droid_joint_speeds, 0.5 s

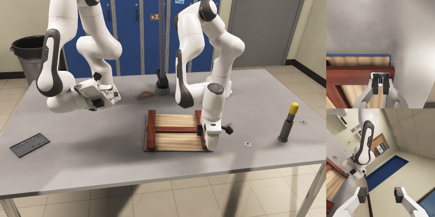R joints -27 11 5 146 84 110 -33, 472 -292 1050, 17 94 29, 49 -34 80, 49. L joints 75 45 -48 120 56 40 71, 567 119 809, 0 -1 -100, 99 -14 0, 8. Camera 1417 -241 1576, -82 14 -55, 16 99 2

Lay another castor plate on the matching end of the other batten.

[0.00, 0.00, 0.00, 0.00, 0.00, 0.00, 0.00, 0.39, 0.02, -0.03, -0.03, 0.01, -0.04, 0.02, 0.02, 0.75]
